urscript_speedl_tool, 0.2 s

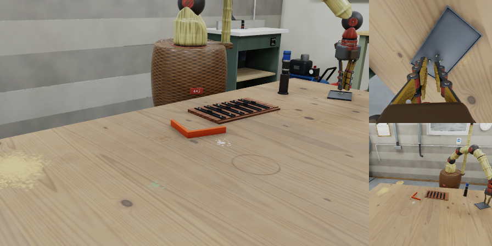R 712 349 1596, 3 100 4, -98 4 -21, 15. Base. Camera 389, 0 32 95, 100 -2 0

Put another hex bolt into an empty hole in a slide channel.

speedl(in_tool([0.004, 0.001, 0.015, 0.00, 0.00, 0.04]), a=5)
rq_move(234)
set_base([0.000, 0.000, 0.00])
